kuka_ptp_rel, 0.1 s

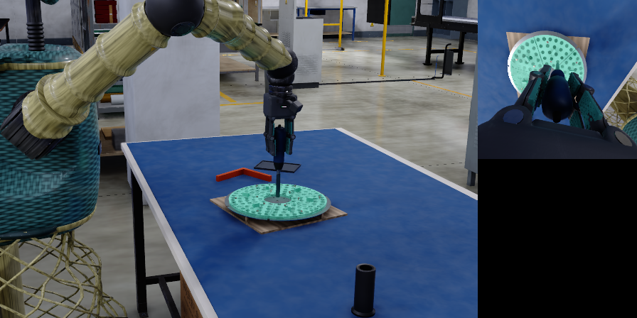R joints 134 33 48 108 -58 -68 -44, 695 -131 207, 0 2 -100, -99 -15 0, 34. Torso joints 513. Base. Camera 370 -1765 646, 12 95 -27, 99 -13 0

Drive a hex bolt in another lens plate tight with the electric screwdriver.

PTP_REL {A1 -1.15, A2 -1.64, A3 0.39, A4 -3.13, A5 0.74, A6 -0.43, A7 -1.26}
GRIP(24.0)
